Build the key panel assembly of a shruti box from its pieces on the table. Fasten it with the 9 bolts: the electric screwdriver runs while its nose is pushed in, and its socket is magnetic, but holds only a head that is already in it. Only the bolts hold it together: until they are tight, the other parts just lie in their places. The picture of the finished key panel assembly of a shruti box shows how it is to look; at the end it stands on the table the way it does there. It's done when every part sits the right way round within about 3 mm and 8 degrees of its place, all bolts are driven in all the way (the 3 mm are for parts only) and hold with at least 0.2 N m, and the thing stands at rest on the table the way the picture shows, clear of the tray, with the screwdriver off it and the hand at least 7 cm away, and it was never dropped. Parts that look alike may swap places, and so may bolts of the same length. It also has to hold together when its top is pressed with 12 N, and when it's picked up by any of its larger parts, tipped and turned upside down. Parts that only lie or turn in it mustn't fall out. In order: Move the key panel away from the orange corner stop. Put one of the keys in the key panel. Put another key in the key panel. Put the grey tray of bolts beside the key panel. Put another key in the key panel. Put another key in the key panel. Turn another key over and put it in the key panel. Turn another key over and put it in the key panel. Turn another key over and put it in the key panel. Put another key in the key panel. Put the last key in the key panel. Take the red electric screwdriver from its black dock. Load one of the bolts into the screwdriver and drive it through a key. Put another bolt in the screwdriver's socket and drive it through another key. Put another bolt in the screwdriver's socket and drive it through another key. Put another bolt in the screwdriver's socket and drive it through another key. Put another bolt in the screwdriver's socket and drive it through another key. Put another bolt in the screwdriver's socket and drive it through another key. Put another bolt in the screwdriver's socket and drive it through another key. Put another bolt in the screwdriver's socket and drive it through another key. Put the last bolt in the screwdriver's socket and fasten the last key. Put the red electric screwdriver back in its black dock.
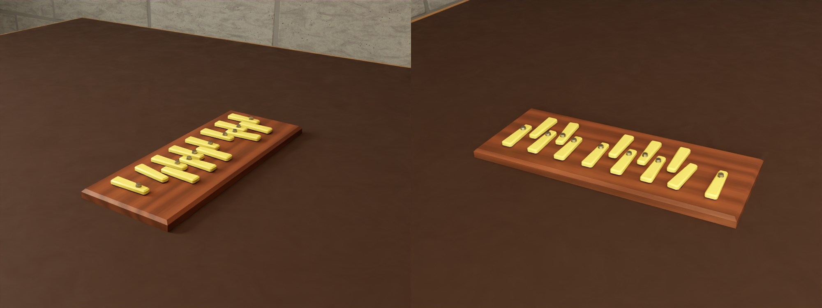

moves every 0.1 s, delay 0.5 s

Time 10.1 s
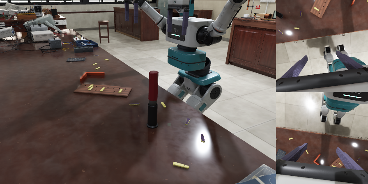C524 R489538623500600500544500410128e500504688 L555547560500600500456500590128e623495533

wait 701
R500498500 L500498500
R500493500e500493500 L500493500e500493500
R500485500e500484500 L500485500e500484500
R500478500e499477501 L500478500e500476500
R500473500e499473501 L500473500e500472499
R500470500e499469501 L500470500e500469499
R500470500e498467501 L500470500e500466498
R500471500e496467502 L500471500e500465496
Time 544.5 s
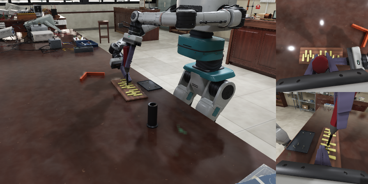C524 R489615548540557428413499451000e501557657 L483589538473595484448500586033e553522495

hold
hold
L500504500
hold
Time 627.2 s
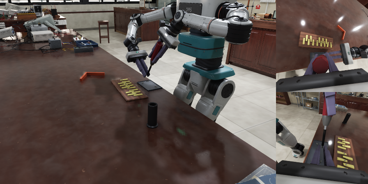C524 R515607549541562433414500448014e498539665 L520578535449583522455452575033e596529458

R485502486499501500490 L467500489487500493500
R481504480499501499500 L462503488486500492500
R478505477498501499496 L462503488486500492500
R477504476498501499500 L463502488486500492500
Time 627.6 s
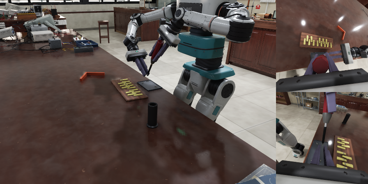C524 R514605550541562433415500448014e498538665 L520576534449583522455452575033e596527458

R478504477498502499495 L465502488486499492500
R481505480 L472504489488499494500
R485506484499501500500 L480507492491500496500
R490508490 L489510495
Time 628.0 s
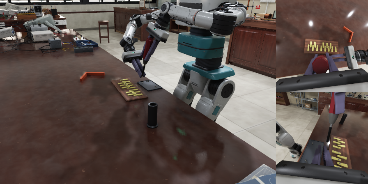C524 R507606545541560432414500449011e497541660 L507575528460591506451472582033e580522465

R494511495 L495512498
R498510499500501501500 L499512499
R500508500 L500510499
hold
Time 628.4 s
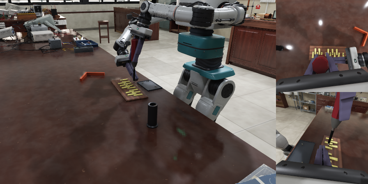C524 R499608536541558429413500450002e496545650 L494576524471595489448494585033e564517478

R500501500 L500501500
hold
hold
hold
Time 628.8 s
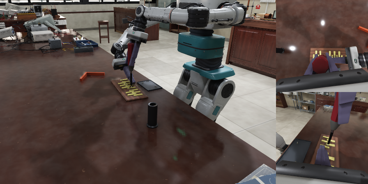C524 R495612532540557429413500451000e496548645 L490582522473595484448500585033e562519481

hold
hold
hold
hold
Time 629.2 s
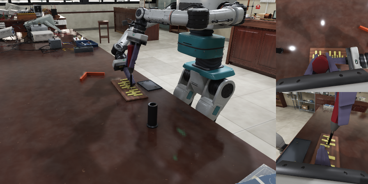C524 R495613532540558429413500451000e497549645 L489584522473595484448499585033e562520481

hold
hold
hold
hold
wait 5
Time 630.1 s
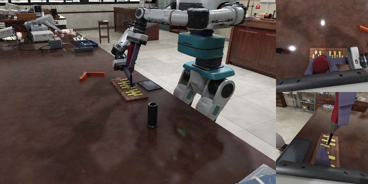C524 R495613532540558429413500451000e497549645 L489584522473595484448499585033e562520481

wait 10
R500500500
R500502500 L501499501
R500503500 L502500501
R501503500 L502501500
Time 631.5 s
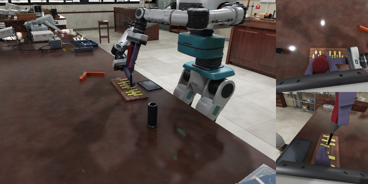C524 R495613532540558429413500451000e497549645 L489584522473595484448499585033e562520481

R501503500 L501501499
R501504500 L500501500
R500503500 L500501500
L500501500
L501501500
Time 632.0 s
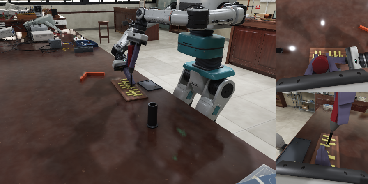C524 R495614532540558429413500451000e497549645 L490584522473595484448499585033e562520481

hold
hold
R500501500
hold
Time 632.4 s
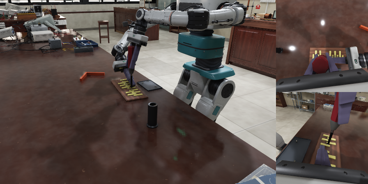C524 R495615532540558429413500451000e497550645 L490585522473595484448499585033e562520481

hold
hold
hold
hold
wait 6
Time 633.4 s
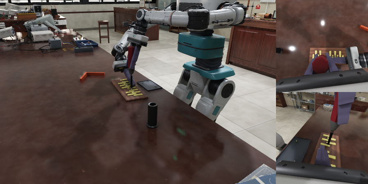C524 R495615532540557429413500451000e497550645 L490585522472595484448499585033e562521480

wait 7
L500499500
L500497500
L500495500
L499495501499500500500
hold
L499500500
L500501499
L500502499
L500501500
hold
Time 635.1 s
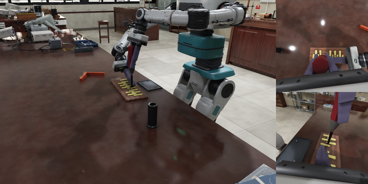C524 R495615532540558429413500451000e497550645 L490585522473595484448500585033e562520481

hold
hold
hold
hold
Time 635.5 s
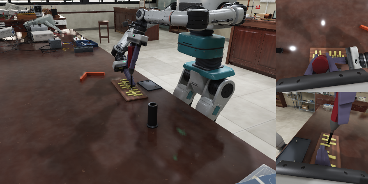C524 R495615532540558429413500451000e497550645 L490585522473595483448500585033e562520481

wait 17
L500498500
L501496500
L500495500
hold
L500499501
L500501500
L500502500
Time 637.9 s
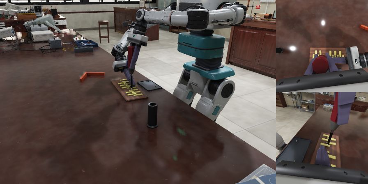C524 R495615532540557429413500451000e497550645 L490585522473595483448500585033e562520481

L500501499
L501500500
L501500500
hold
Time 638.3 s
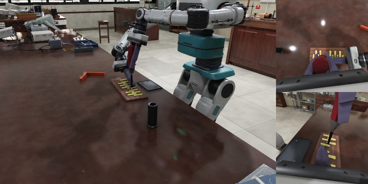C524 R495615532540557429413500451000e497550645 L490585522473595483448500585033e562520481

L500499500
hold
hold
hold
